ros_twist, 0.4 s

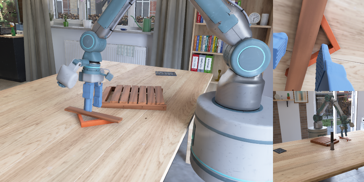R 548 186 59, 1 16 -99, 1 99 16, 50. Base. Camera 63 860 405, 37 -87 -32, -91 -40 3

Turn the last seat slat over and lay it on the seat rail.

twist: {linear: {x: -0.005, y: -0.009, z: -0.043}, angular: {x: -0.01, y: 0.00, z: 0.00}}
gripper: {position: 0.042}
cmd_vel: {linear: {x: 0.000, y: 0.000}, angular: {z: 0.000}}
